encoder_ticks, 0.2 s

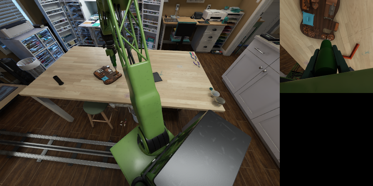R joints 15 30 108 1 41 -50, 770 -186 192, 1 0 -100, 57 -82 1, 37. Torso joints 555. Base. Camera -2 145 710, 48 -41 -78, -65 -76 0
2217,2394,3275,2055,2515,1479,37,555,0,0,2048

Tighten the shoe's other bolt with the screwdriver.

2202,2390,3283,2057,2512,1492,29,555,0,0,2048
